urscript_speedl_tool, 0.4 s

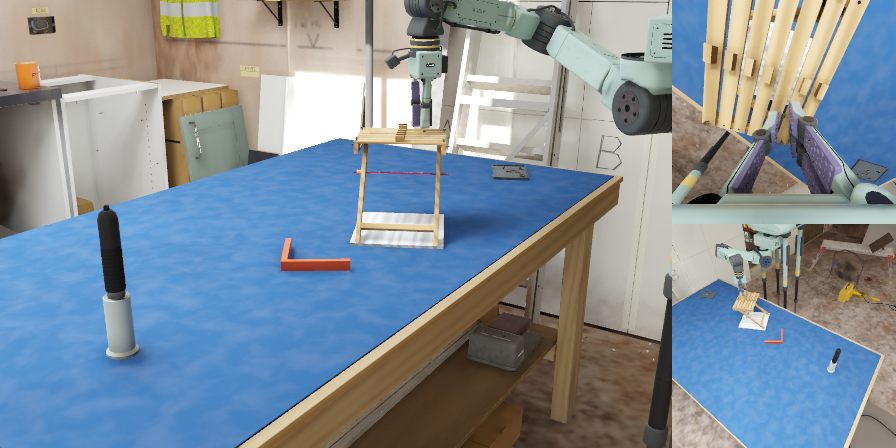R 187 295 1600, 0 100 0, -17 0 98, 12. Base. Camera 529, 0 32 95, 100 1 0

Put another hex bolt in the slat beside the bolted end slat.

speedl(in_tool([-0.007, 0.007, 0.002, 0.00, 0.00, -1.41]), a=5)
rq_move(229)
set_base([0.000, 0.000, 0.000])
